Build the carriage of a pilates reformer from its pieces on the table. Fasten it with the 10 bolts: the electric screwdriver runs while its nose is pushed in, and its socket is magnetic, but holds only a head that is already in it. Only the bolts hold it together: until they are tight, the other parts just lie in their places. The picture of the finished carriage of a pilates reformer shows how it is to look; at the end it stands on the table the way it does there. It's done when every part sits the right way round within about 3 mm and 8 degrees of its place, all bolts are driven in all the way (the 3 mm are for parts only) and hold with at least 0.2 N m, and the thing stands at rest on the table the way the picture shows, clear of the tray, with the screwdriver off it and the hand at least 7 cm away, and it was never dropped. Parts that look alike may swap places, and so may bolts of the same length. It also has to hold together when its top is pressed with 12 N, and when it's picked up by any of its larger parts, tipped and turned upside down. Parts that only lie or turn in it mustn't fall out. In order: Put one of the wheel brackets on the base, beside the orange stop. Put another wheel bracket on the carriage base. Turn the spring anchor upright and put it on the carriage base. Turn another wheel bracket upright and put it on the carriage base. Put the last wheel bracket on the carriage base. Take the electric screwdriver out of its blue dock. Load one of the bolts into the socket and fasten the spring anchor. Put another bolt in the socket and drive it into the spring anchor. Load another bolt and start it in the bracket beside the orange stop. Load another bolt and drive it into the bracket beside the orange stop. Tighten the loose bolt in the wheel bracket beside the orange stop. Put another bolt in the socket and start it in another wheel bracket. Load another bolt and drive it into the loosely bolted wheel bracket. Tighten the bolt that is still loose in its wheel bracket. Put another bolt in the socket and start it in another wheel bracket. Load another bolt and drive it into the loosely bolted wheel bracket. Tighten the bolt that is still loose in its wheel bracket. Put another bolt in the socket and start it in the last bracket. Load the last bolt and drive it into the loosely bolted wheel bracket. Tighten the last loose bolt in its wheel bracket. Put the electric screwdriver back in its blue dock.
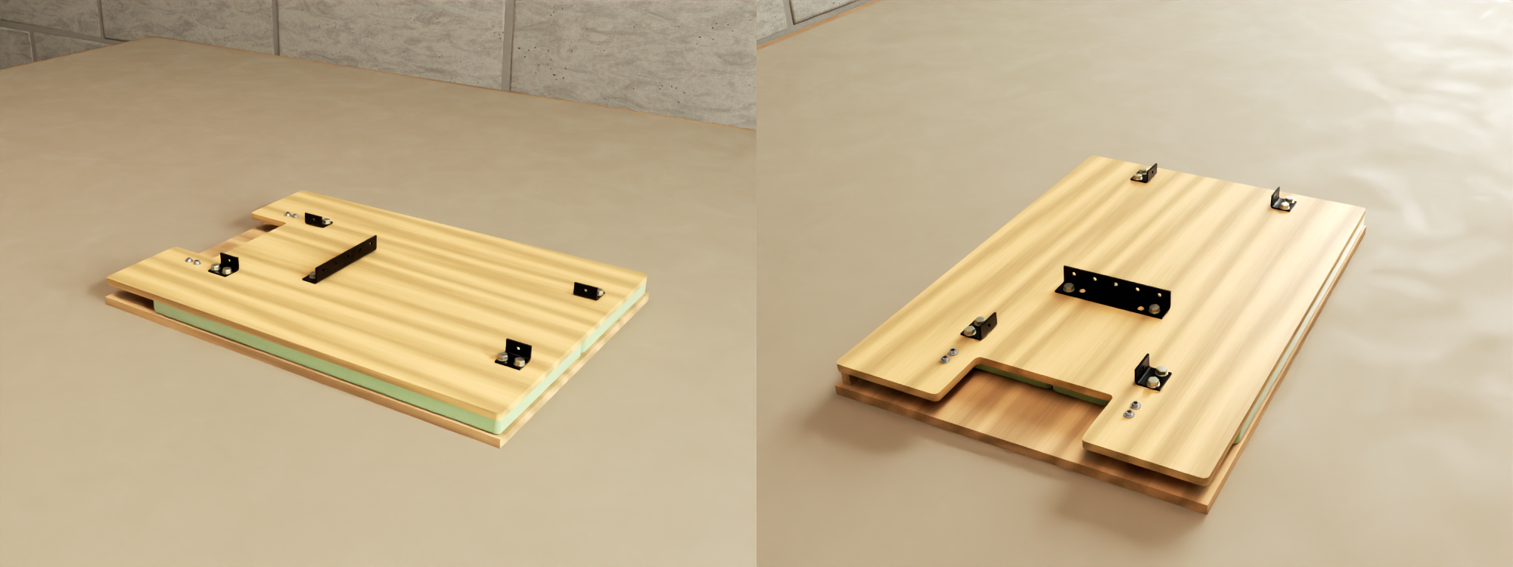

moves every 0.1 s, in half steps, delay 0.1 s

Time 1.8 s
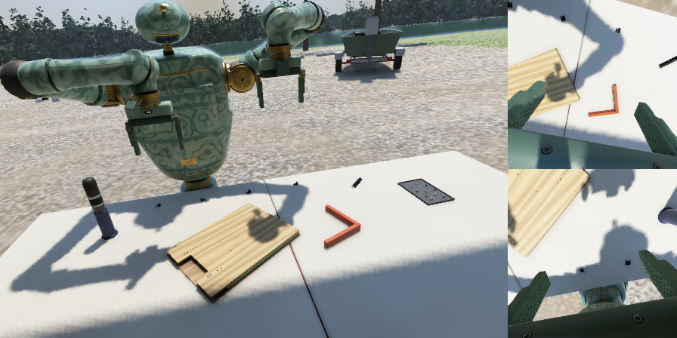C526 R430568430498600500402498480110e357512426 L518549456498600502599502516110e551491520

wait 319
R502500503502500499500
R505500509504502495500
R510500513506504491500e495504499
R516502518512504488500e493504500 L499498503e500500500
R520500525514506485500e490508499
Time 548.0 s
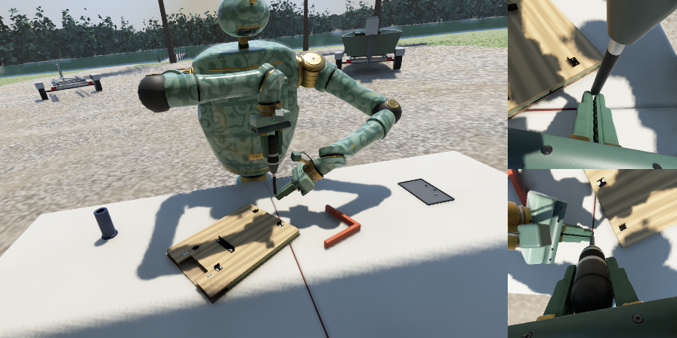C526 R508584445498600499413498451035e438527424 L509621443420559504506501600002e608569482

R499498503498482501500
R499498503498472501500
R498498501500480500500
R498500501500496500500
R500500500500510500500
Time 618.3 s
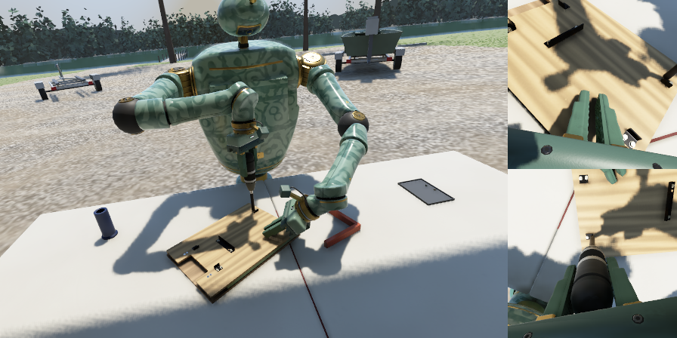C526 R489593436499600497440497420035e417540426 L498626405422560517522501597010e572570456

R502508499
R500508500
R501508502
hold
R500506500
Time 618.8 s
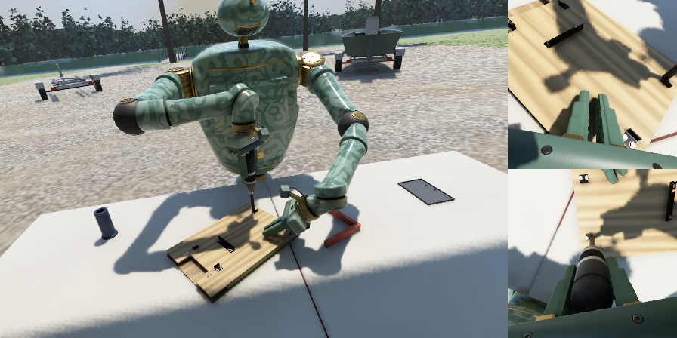C526 R489594436498600497440497420035e418540425 L498626405422560517522501597010e572570456

hold
R497508499e497518502
hold
R500508500
hold
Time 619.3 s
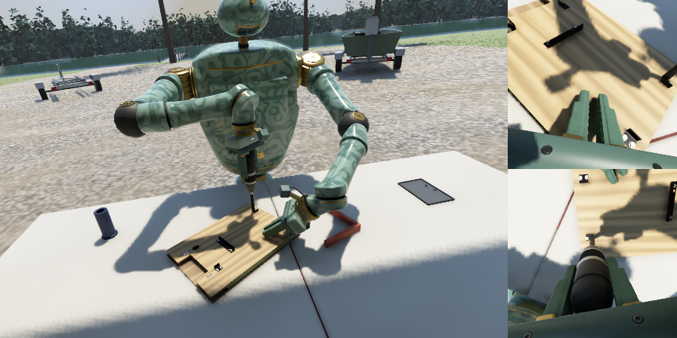C526 R489594436499600497440497420035e418542426 L498626405422560517522501597010e572570456

hold
hold
R498508501
hold
hold
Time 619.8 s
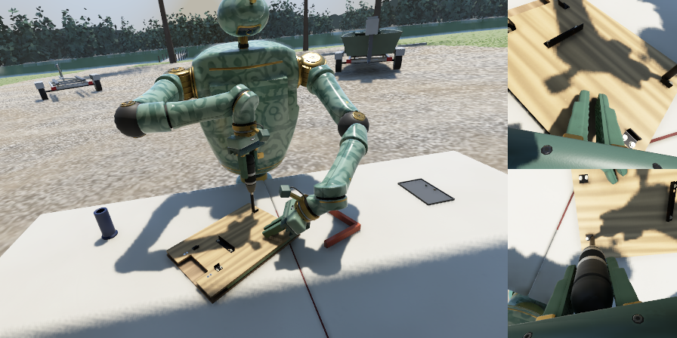C526 R489595436498600497440497420035e418542426 L498626405422560517522501597010e572570456

hold
hold
hold
hold
hold
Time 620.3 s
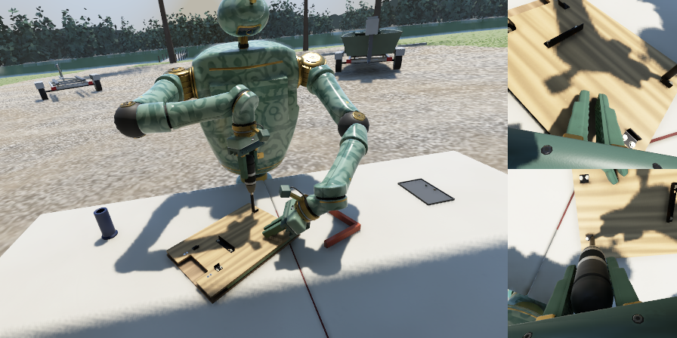C526 R489595436499600497441497419035e418543426 L498626405422560517522501597010e572570456

hold
hold
hold
hold
hold
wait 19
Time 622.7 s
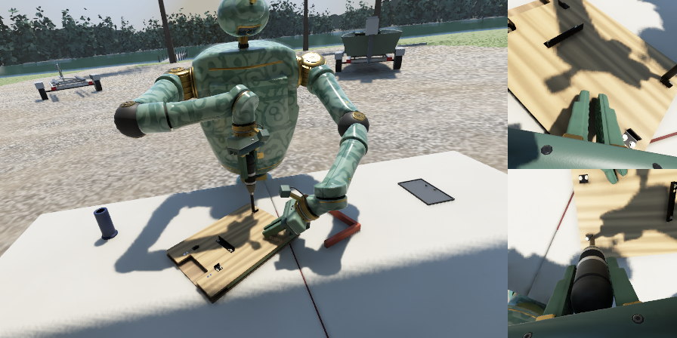C526 R489595436499600497440497420035e418543426 L498626405422560517522501597010e572570456

hold
hold
hold
hold
hold
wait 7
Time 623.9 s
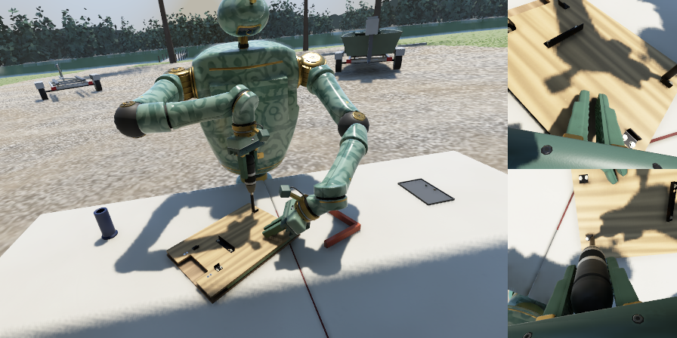C526 R489595436499600497440497420035e418542426 L498626405422560517522501597010e572570456

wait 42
R498504501
hold
R498500501
R500494500
R500486500
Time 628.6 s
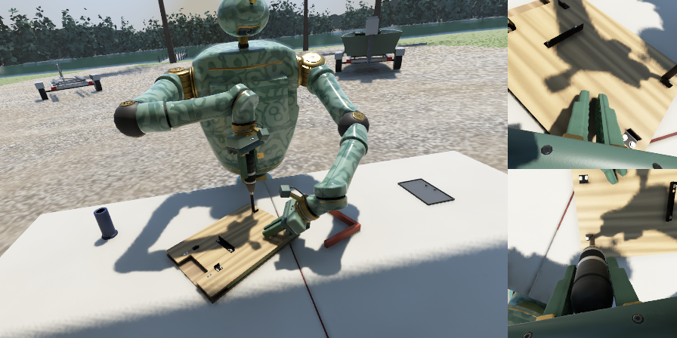C526 R489594436499600497440497420035e418542426 L498626405422560517522501597010e572570456

R500478500 L501504502
R501472502 L504498502
R500474500 L508492502
R500478500 L516480500
R498484501 L527470498
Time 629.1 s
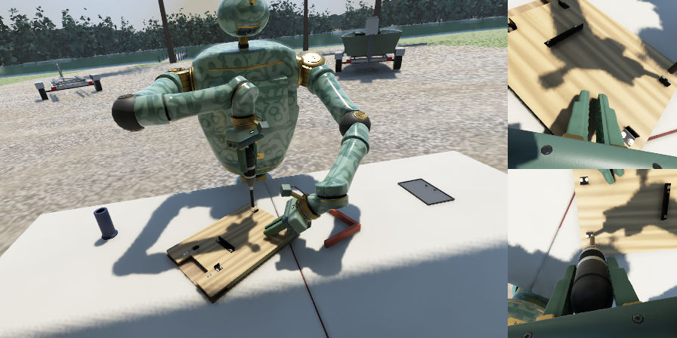C526 R489589436498600498440497420035e418538425 L499625405422560518522501597010e573569456

R498490501 L541468498499500498500
L556474504500500496500
L568484512498502492500
R501498502 L577494523498502489503
L583500534498502485503
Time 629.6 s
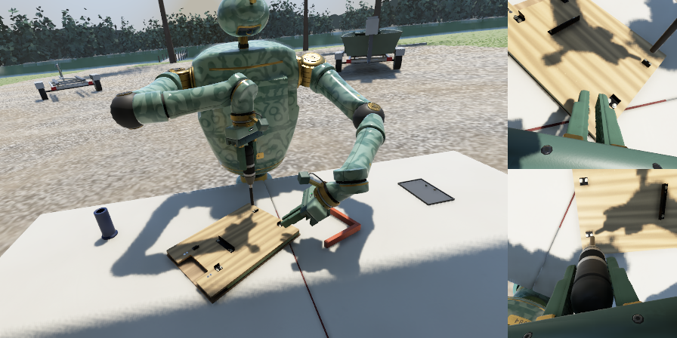C526 R489587436498600498440497420035e418536425 L514619406425564517523501597011e584565458

L584502538497504483496
L586502542497504483500
L589504542495504484500
L590502541495504484500
L589500539497504483500
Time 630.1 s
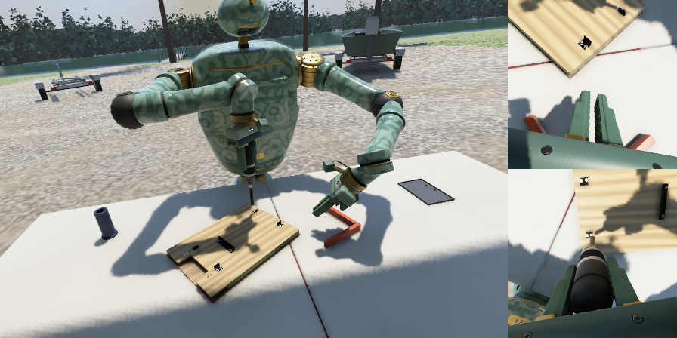C526 R489588436498600498440497420035e418536425 L538620416436575515525502597008e602560469

L588502541498502485500
L589506539497502483500
L588506538497504483503
L589506535497504483503
L590506537497502483496
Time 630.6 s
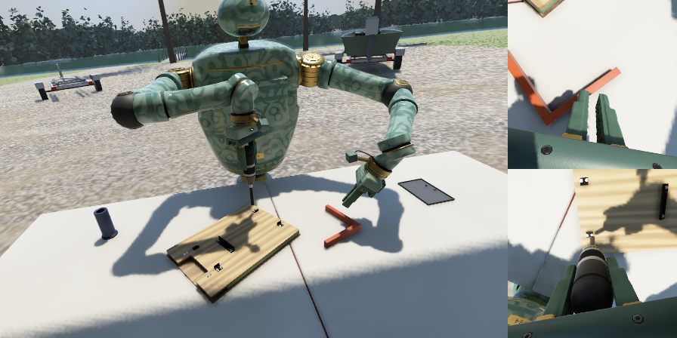C526 R489588436498600498440497420035e418536425 L562621426448585513528502596011e615554482

L588504538497502483500
L589504539495504484500
L589504539495504484500
L587502539497502483500
L588500538497502483500
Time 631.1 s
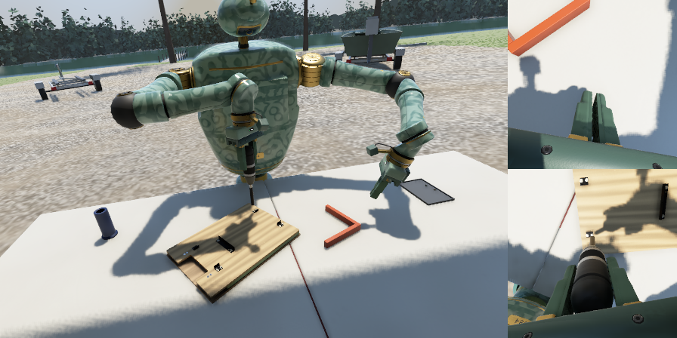C526 R489588436498600498440497420035e418536425 L587622436462592510530502595004e623549496

L590502537494502483500
L590504537494502483495
L588504538495504484500
L588502538495504484500
L588502538495502484500
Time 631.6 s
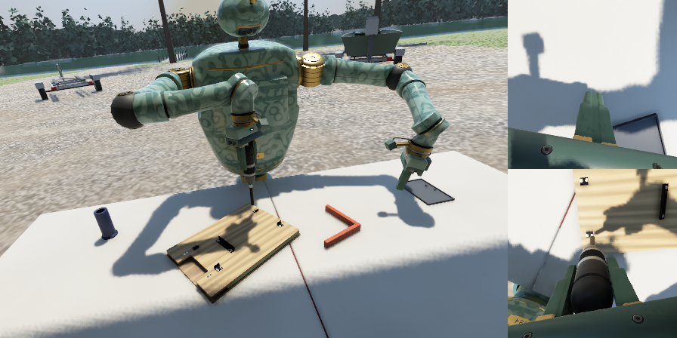C526 R489588436498600498440497420035e418536425 L612623446476597506533502594000e627544509

L590502537494502483500
L590502537494502483500
L591500534495502484500
L581498530495502484500
L566500528496502486500
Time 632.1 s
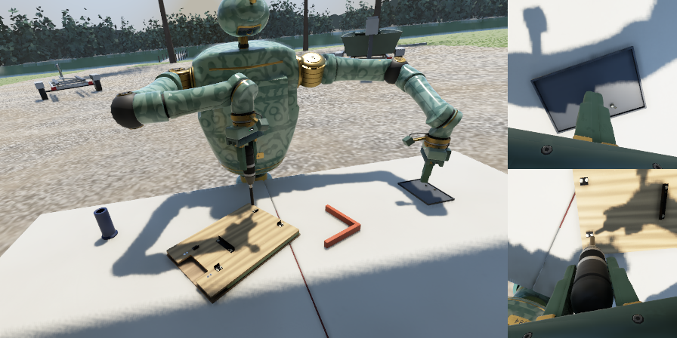C526 R489588436498600498440497420035e418536425 L636623455491600501535502594000e629540519

L547498523497500490500
L528498516499500494500
L512498509
hold
hold
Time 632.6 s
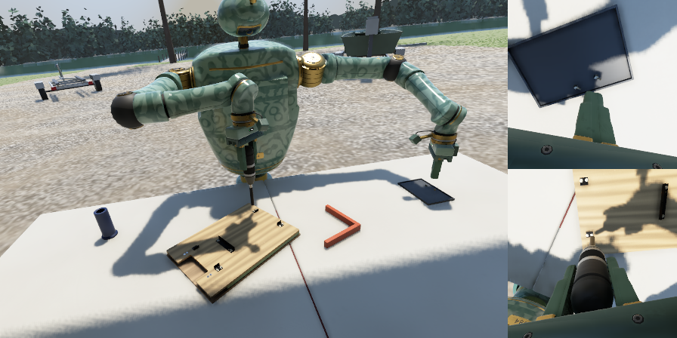C526 R489588436498600498440497420035e418536425 L646623459498600500535501594000e629539523

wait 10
L498502501
L495510503
L489520504
L485528507
L487526506
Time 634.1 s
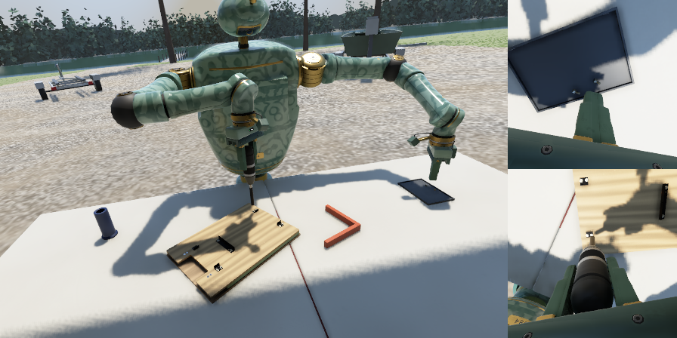C526 R489588436498600498440497420035e418536425 L644626460498600500535501594000e629539523

L493518504
L497512502
L498508501
L497504502
L495502503
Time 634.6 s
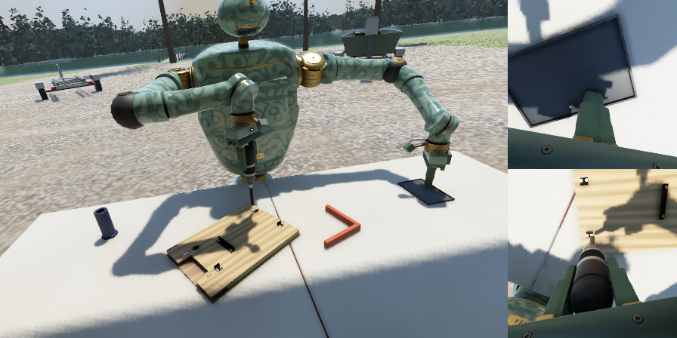C526 R489588436498600498440497420035e418536425 L643631460498600500535501594000e629540522

L491502505
L488502507
L485502507
L485502507
L485502507
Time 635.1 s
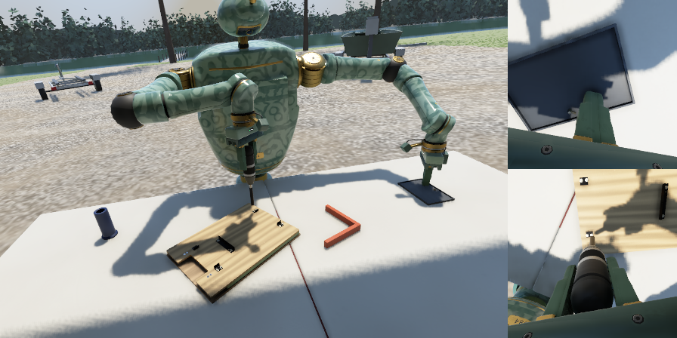C526 R489588436498600498440497420035e418536425 L640631461498600500535501594000e629540523

L485502509
L486502508
L487502506
L490500503
hold
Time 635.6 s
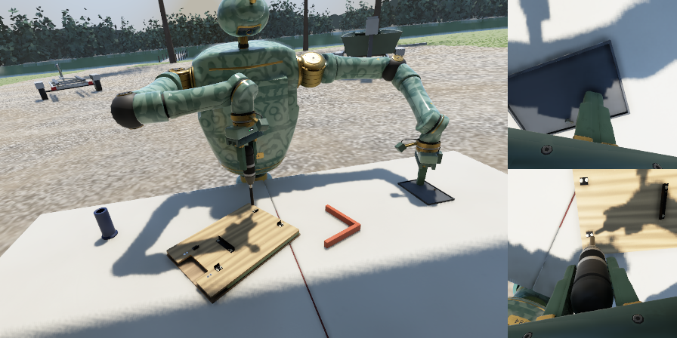C526 R489588436498600498440497420035e418536425 L637631463498600500535501594000e629539525

L501494502
L503484501
L510474497
L521468492
L525468492
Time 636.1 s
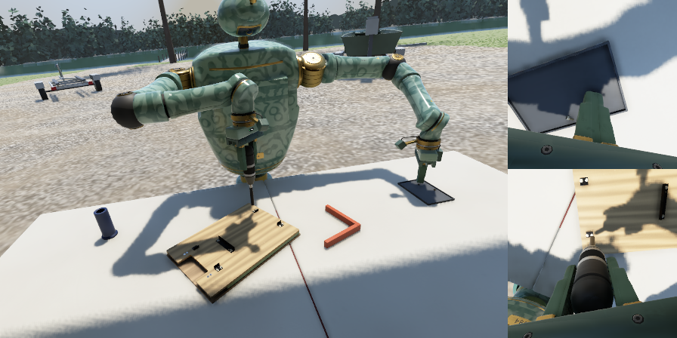C526 R489588436498600498440497420035e418536425 L637628463498600500535501594000e629538526

L520474495
L511484496
hold
L500498500
hold
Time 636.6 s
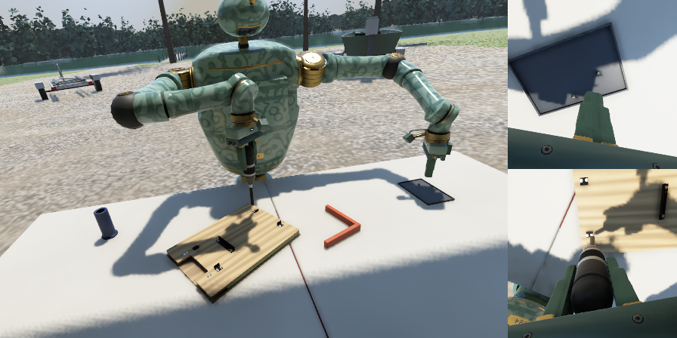C526 R489588436498600498440497420035e418536425 L641622461498600500535501594000e629537526

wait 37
L501500502500496500500
L499500503499488498514
L496500505499474498506
L495500508498460497494
L496500509500448496500
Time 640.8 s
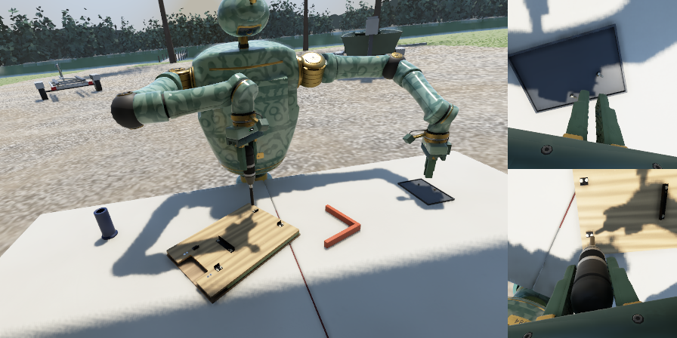C526 R489588436498600498440497420035e418536425 L641623461498600499526501597002e629537526

L495502510500434496504
L493502511500428493500
L492502514501428495500
L494500513501434495500
L495500510502442496500
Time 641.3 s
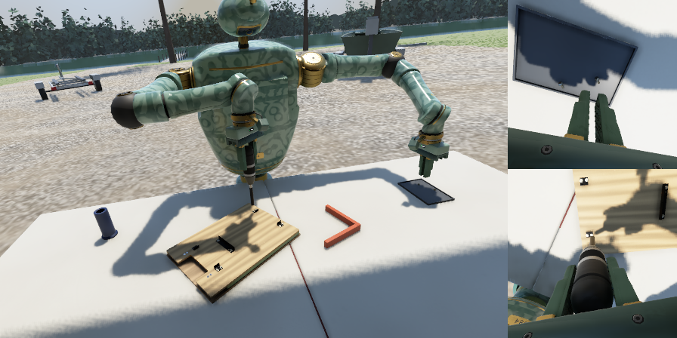C526 R489588436498600498440497420035e418536425 L640623464504600500467501594009e629536528

L495500508502458496500
L496500505501472497505
L498498504500484500500
L499498503500494500497
hold
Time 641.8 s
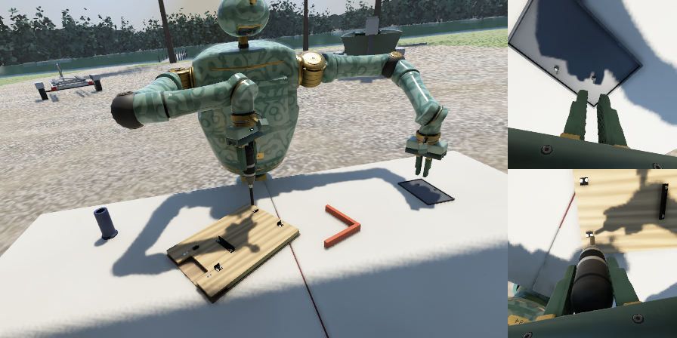C526 R489588436498600498440497420035e418536425 L638623466506600503435501576014e629536528

hold
hold
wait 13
L500500500
L500506500
L500512500
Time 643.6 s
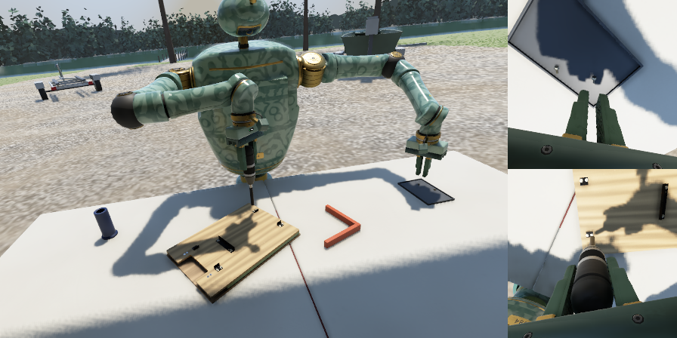C526 R489588436498600498440497420035e418536425 L639624466506600503435501576011e629536528

L501518502
L501522502
L501524502
L498524501
L498518501
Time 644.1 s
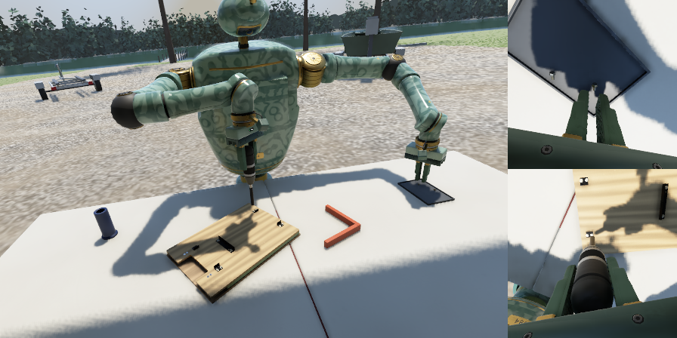C526 R489588436498600498440497420035e418536425 L639630466506600504435501576011e629538526

L500512500
L500506500
L498504501
hold
hold
hold
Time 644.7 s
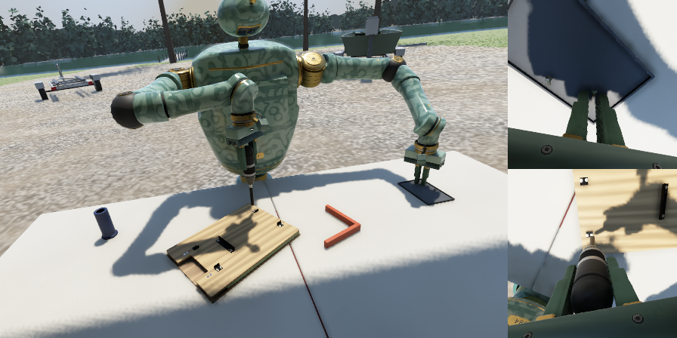C526 R489588436498600498440497420035e418536425 L639632466506600503435501576011e629540525

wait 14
L498500501500500500497
hold
hold
hold
L501500502500500500497
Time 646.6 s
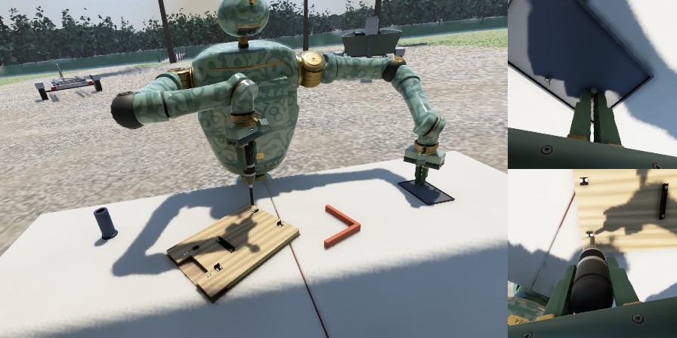C526 R489588436498600498440497420035e418536425 L638632466506600504435501576006e629540525

hold
hold
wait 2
L500500500500500500508
hold
hold
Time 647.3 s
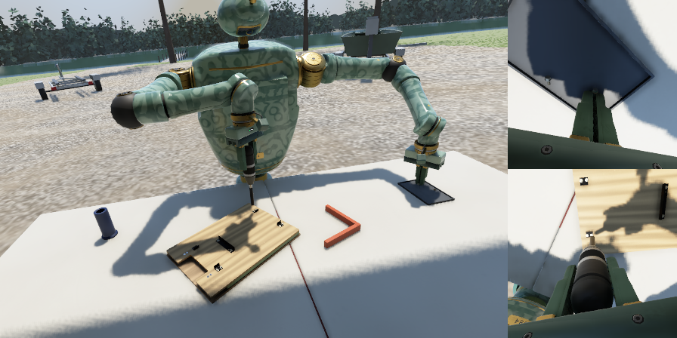C526 R489588436498600498440497420035e418536425 L639632466506600504435501576002e629540525

hold
hold
hold
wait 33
L500500500500500500490
L500494500
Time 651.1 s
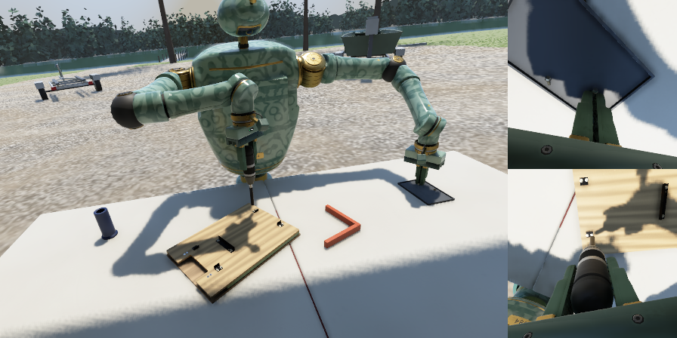C526 R489588436498600498440497420035e418536425 L639632466506600504435501576003e629540525

L498486501
L494474501498502501500
L483468499498502504500
L464472494494504509500
L443478488491506512500
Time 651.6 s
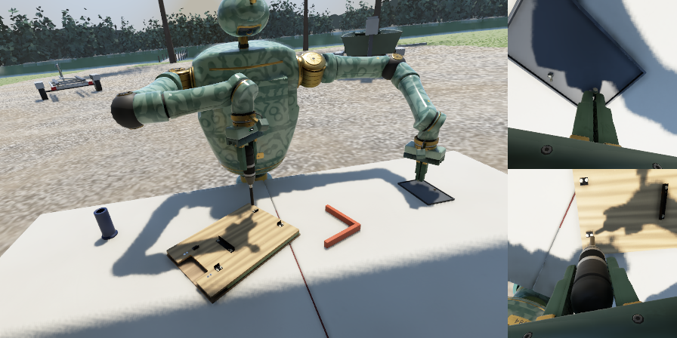C526 R489588436498600498440497420035e418536425 L637628466505600502436501577002e629538527

L424488483487508517500
L410498479483510522500
L401502480482512525500
L397502480482512525500
L394500483482510525500
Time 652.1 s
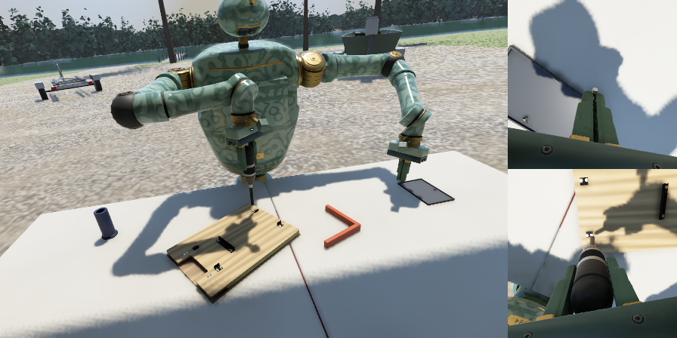C526 R489588436498600498440497420035e418536425 L616625461488599490442501582002e629536529

L391500482483510526500
L393498481483512526500
L395498481483512526500
L395498481486512527500
L392498479486512527500
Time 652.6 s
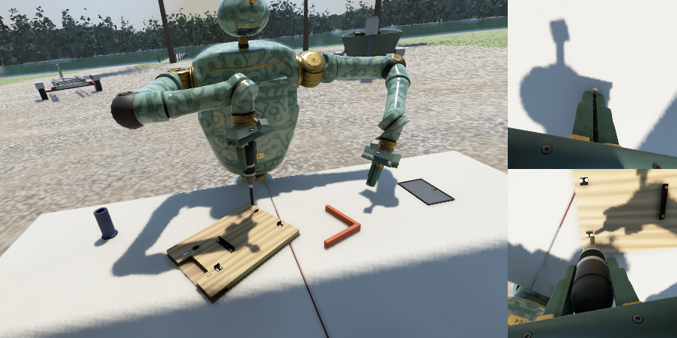C526 R489588436498600498440497420035e418536425 L588625456465591478451502587002e629539526

L395500481486512527500
R501494502500498500500 L398498482486512527500
R508490505500494500500 L397496485487512529500e493534462
R517484509500488500500 L397494485489510528500
R533474515499480498500 L399492484489510528500
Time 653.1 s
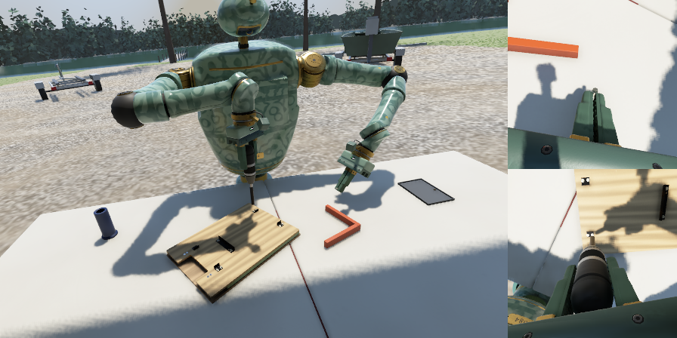C526 R490587436498600498442497419035e419536425 L559625451440576474461501592002e627548518

R548468522499474498500 L400492486489512528500
R557468524500472500500 L400492486489512528500
R554474523500474500500 L399494484489510528500
R543486516499482498500 L398492482492510528500
R531496512499490498500e533510501 L400492481492510528500
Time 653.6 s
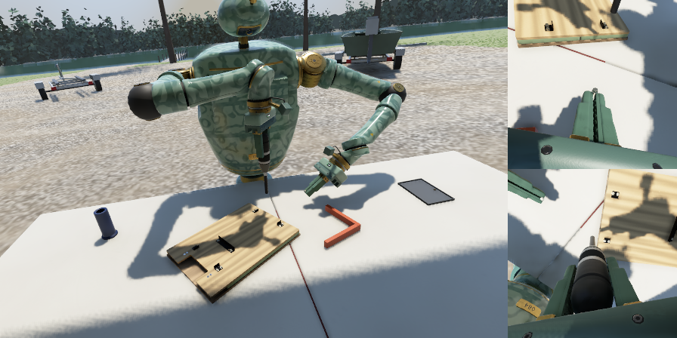C526 R502580441499600497462497408035e432531424 L531623447420555475470501595002e622562506

R520500506 L412492486492510526500
R512500504 L427494491494508520500
L449496493497506514500
L470498497498504508500
R500498500 L488500500
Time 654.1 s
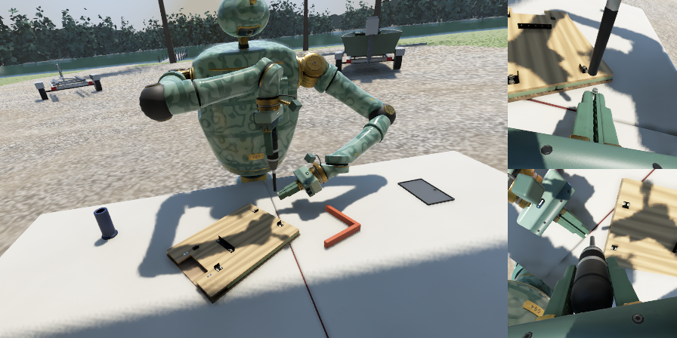C526 R507580443500600497466497406035e438532424 L509621443409535480478501598002e611577499

L497500502499500503500
hold
hold
hold
hold
hold
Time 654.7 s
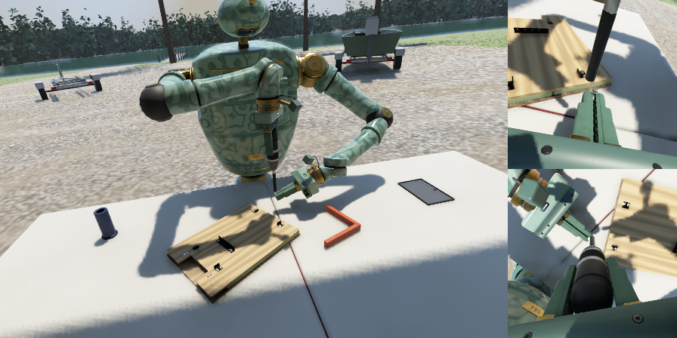C526 R507580442500600497466497406035e438532424 L508621443408533480479500598002e610579499

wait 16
R499498503
R499500505
R500504507
R500506507500498500500
R500508507
R500506507500498500500
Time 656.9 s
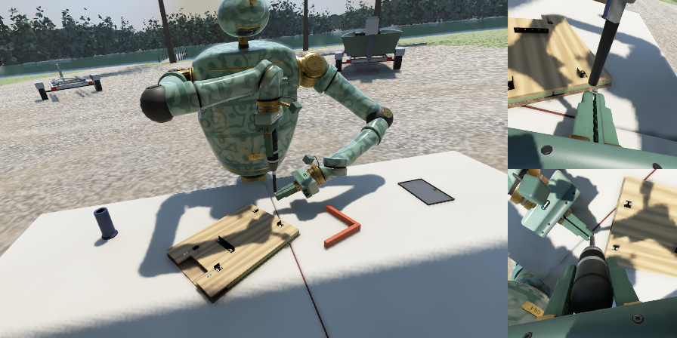C526 R507582444500600497466497406035e438533424 L508621443408533480479500598002e610579499

R500504507
R500502504500498500500
R499502503
L500498500
R501500502
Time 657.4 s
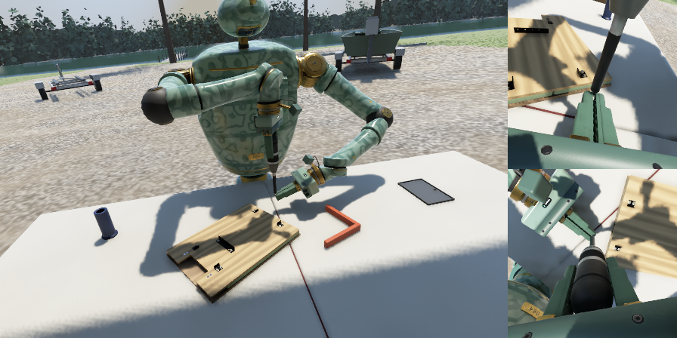C526 R507584445500600497468497405035e438535424 L508621443408533480479500598002e610579499

R501498502
R499498503 L498498501
hold
R497496502
R497496499
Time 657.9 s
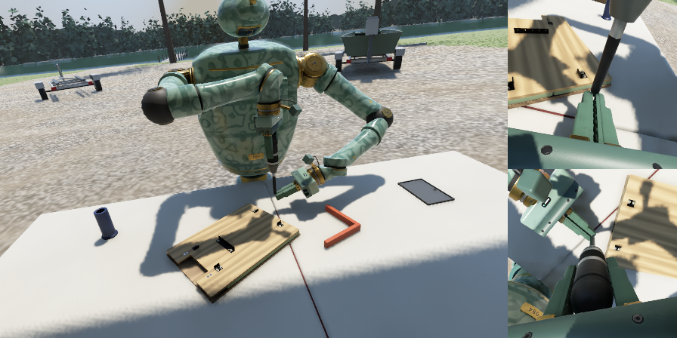C526 R507584445499600497468497405035e438535424 L508621443408533480479501598002e610579499

R499498498
R502498499501506502500
R503498501500514500500
R503498501500512500500
R501498502499502498500
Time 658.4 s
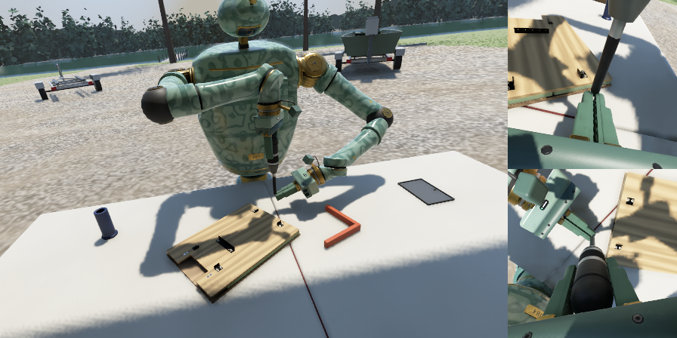C526 R507584444499600497462497408035e438534424 L508621443408533480479500598002e610579499

R499498503499486498500
R499498503499472498500
R499498503500478500500
R500498500
R500498500500506500500
